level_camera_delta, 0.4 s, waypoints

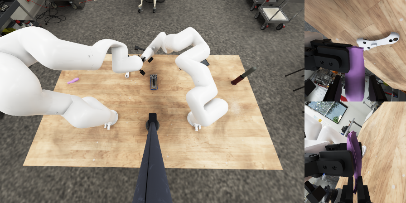R -105 635 557, -61 12 -79, -35 85 40, 6. L -151 601 541, -25 71 65, -68 35 -64, 43. Camera 782, 0 93 36, 100 0 0

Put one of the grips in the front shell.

R500500500500500500495 L503481486500498498501
